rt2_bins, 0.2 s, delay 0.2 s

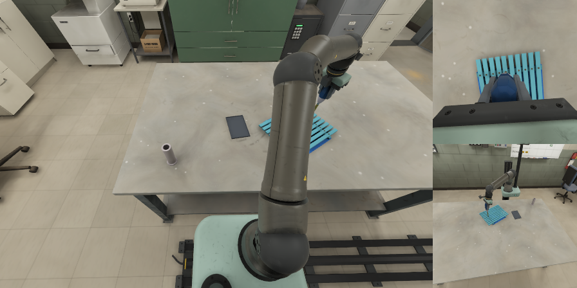R 618 -352 184, 13 -23 -97, -87 -49 0, 33. Base. Camera 5 148 674, 57 -1 -82, -2 -100 0

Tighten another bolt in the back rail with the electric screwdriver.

0 128 128 127 128 128 128 200 128 128 128
